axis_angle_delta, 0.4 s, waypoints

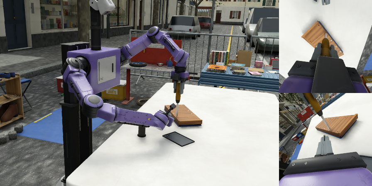R 545 3 845, -11 97 -21, 94 4 -34, 2. L 547 140 959, 0 0 -100, -98 19 0, 30. Base. Camera 1028 -1365 1392, -42 86 -28, 89 45 3

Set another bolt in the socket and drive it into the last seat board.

right position: -0.5 0.8 0.4; rotation: 0.47 -0.87 0.16 21.6; gripper: 0.0
left position: 0.1 0.1 -0.6; rotation: -0.81 0.58 -0.02 0.2; gripper: 0.0
base: 0.0 0.0 0.0
